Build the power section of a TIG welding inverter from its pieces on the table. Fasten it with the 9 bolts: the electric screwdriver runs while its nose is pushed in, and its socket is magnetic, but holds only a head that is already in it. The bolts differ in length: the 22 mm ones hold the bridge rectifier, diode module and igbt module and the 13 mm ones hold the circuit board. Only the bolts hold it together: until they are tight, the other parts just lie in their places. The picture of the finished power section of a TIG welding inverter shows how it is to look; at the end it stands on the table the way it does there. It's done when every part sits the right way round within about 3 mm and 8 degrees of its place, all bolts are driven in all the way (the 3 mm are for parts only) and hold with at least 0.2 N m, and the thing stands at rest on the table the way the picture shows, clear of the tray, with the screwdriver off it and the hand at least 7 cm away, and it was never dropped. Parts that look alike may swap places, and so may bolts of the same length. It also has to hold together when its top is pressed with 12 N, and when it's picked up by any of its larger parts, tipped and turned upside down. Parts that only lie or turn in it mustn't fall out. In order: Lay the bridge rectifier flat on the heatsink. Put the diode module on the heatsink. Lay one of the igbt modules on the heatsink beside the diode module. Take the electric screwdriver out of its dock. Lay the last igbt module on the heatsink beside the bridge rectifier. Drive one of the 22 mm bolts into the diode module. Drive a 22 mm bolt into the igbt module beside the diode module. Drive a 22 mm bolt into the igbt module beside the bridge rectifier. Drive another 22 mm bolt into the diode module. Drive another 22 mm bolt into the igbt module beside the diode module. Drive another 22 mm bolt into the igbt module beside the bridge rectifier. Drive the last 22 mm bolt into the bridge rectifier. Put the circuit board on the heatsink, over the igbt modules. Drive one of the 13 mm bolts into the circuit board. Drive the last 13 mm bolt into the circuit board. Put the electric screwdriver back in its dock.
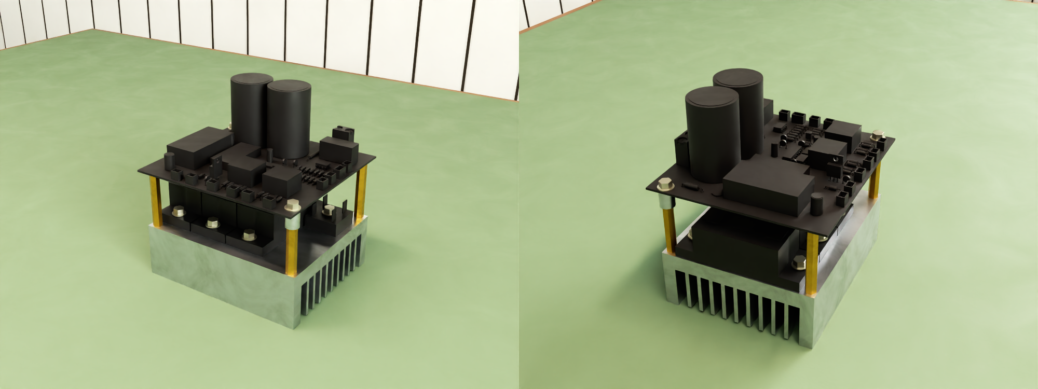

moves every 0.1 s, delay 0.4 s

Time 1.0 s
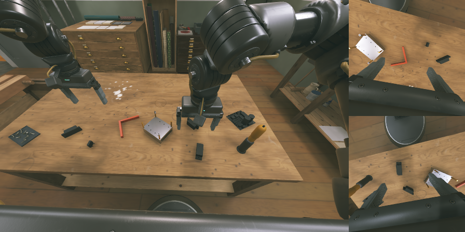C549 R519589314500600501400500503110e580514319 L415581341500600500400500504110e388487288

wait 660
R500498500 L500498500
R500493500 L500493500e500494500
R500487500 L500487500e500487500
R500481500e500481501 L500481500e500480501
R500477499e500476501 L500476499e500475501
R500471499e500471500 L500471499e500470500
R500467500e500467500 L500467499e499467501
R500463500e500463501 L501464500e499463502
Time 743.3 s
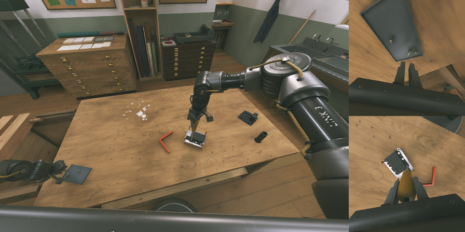C549 R531643358499600501431500428034e578546328 L330691307473593527430500429011e343572255

R500502499 L499506500504503504500
R500502499 L499506499504503504500
R500502499 L499506500504503503495
R501504500 L499506500504503503500
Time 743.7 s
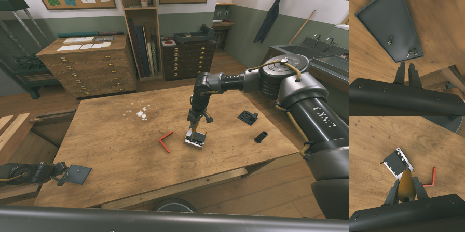C549 R531645358499600501431500428034e578547328 L330693307471591531428500431011e344574255

R501505500 L499506500503502503500
R501505500 L500505500502502503500
R500503500 L501505500502501502500
R500502500 L501506500
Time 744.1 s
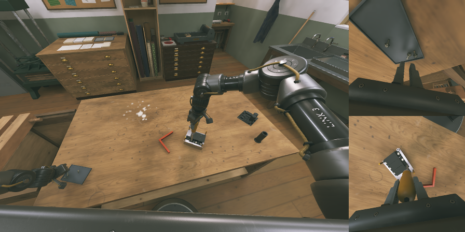C549 R531646358499600501431500428034e578548329 L329695308468587536425500434014e344576255

L500506500
R500500499 L499505500
L500505499
L501504499
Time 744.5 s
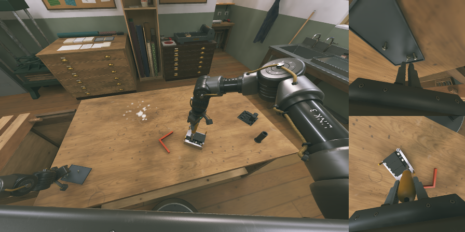C549 R531648358499600501431500428034e578549329 L329698308466585540424500436008e345579255

hold
L500501500
hold
hold
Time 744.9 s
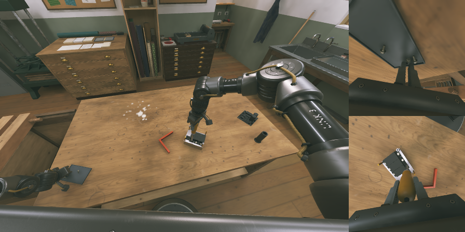C549 R531649358499600501431500428034e578550329 L329700308466585541424500435008e346581256

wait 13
R500500500
R500502500
R500504500
R499504500 L500501500500500500492
R499504500
hold
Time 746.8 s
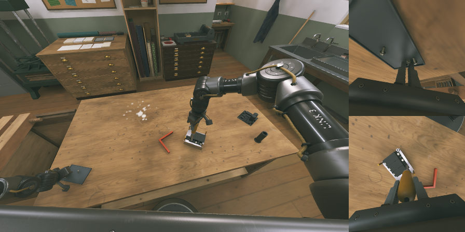C549 R531649358499600501431500428034e578550329 L329700308466585541424500435008e346582256

R500504500
hold
R501503499
hold
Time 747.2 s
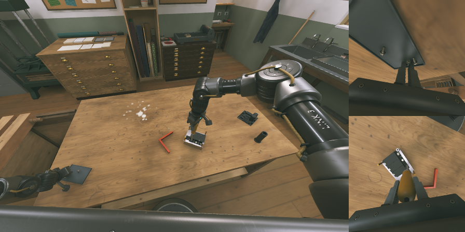C549 R531650358499600501431501428034e577551329 L329701308465584541424500435005e346582256

R501503500
L500500500
R501504501 L500497500
L500490500
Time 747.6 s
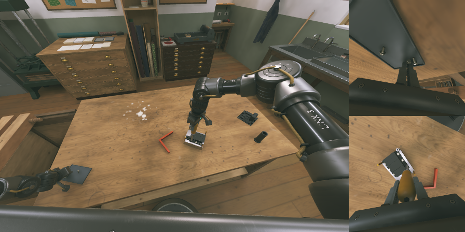C549 R531650358499600501431500428034e577551329 L329700308465584541424500435004e346582256

L500480501
R500503500 L503475501499503500500
R500504500 L511475503497510502500
L522480505495518504500
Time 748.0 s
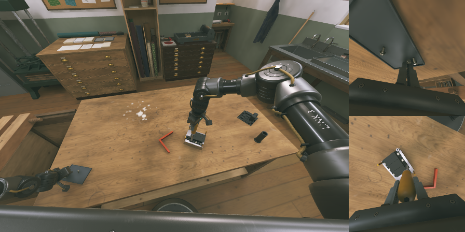C549 R531650358499600501431500428034e578551329 L329700308466585541424500435004e346582256

L535488507492527506500
L544494508491534507500
R501504501 L549497508490537508500
L549498506491537508500
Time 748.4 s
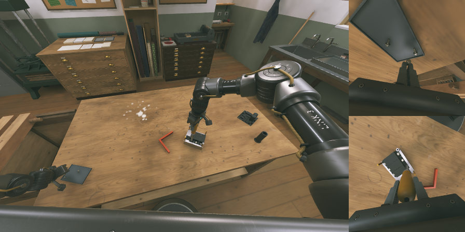C549 R531650358499600501431500428034e577551329 L331692308467585541420498440004e343574254

L550498507493537509500
L549498508495537509500
R500504500 L549498508495537508500
L548498508496538508500
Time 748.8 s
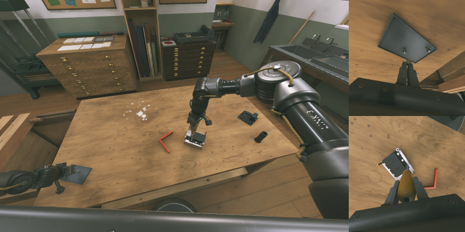C549 R531650358499600501431500428034e577551329 L347688311477587543404485479004e343572253

L547498508497538509500
L547497509498538509500
L548497510500537509500
L549497510501537509500
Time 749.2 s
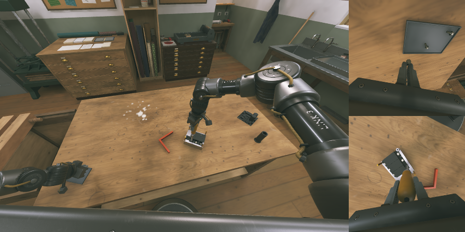C549 R531651359499600501431500428034e577551329 L366688313488589544408473529004e344575256

R500504500 L550497509502538509500e507512518
L549497509503538509500
L547497509504537509500
L547496508505537509500
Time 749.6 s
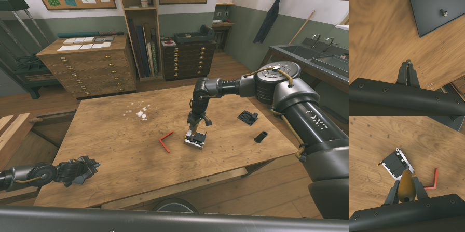C549 R531651358499600501431500428034e577552329 L385686317501589545439465571004e346578259

L548496508507537508500
L548497507508537508500
R501503499 L548498506509536509500
L549497505510536509500
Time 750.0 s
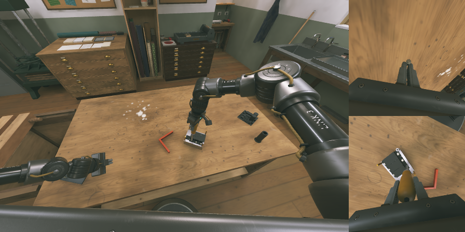C549 R531650358499600501431500428034e577551329 L404684320513589545487457589004e349583266

R501504500 L549496505511536509500e516513522
L549495506512536508500
L550496507513536508500
R500504500 L550497507514535508500
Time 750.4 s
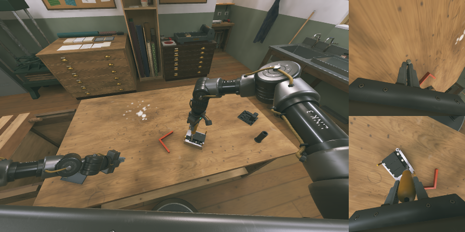C549 R531650358499600501431500428034e577551329 L423683323525586544536449578004e353589273

L549495508515534508500
L548494508516534508500
L546495508518534507500e523510524
Re499500500 L546496507519533507500
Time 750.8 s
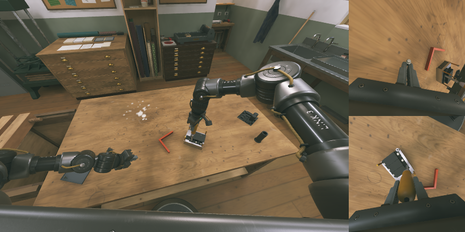C549 R531651358499600501431500428034e577552329 L443682325537583543573446542004e360595282

L547496507519533507500
R500503499500501500500 L547496508520532507500
L547496508521532506500
L546495508523530506500
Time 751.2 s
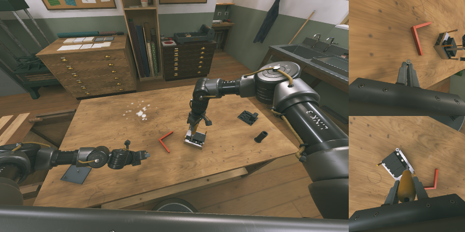C549 R531651358499600501431500428034e577552329 L462680328548578541587451492004e369599291

L547495506524530506500
R500502500 L543497504522528505500
R500501500 L536497504518523504500
R500500500 L523498503512515503500
